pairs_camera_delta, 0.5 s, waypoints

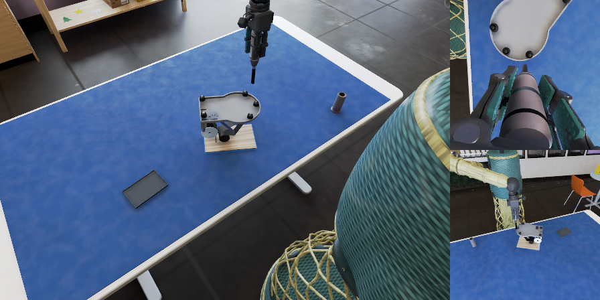R 106 -351 1018, 0 62 78, -44 -70 56, 34. Base. Camera 981, 0 -61 -79

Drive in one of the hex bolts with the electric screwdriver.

position x=-25 y=+16 z=+11 rotation rx=+0.1 ry=-0.4 rz=+0.3 grip=-34
